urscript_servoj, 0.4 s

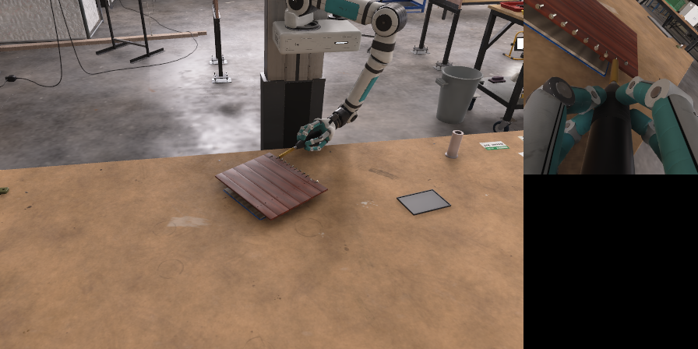R joints -45 88 113 -82 74 -50, 359 -37 57, 51 -83 -21, -84 -44 -30, 27, tips 0 -20 146, 21 -7 147, 13 18 146, -13 18 146, -20 -6 146. Torso joints 822. Base. Camera 1743 -397 864, -82 11 -56, 14 99 0
servoj([-0.7894, 1.5418, 1.9755, -1.4374, 1.2879, -0.8743])
rq_move(211)
set_thumb([0.000, -0.020, 0.146])
set_index([0.021, -0.007, 0.147])
set_middle([0.013, 0.018, 0.146])
set_ring([-0.013, 0.018, 0.146])
set_little([-0.020, -0.006, 0.146])
set_torso([0.822])
set_base([0.000, 0.000, 0.0000])

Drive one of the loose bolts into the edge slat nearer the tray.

servoj([-0.7776, 1.5529, 1.9659, -1.4497, 1.2921, -0.8719])
rq_move(235)
set_thumb([0.002, 0.001, 0.134])
set_index([-0.011, 0.008, 0.122])
set_middle([-0.003, -0.015, 0.120])
set_ring([0.009, -0.005, 0.125])
set_little([0.006, 0.002, 0.129])
set_base([0.000, 0.000, -0.0003])
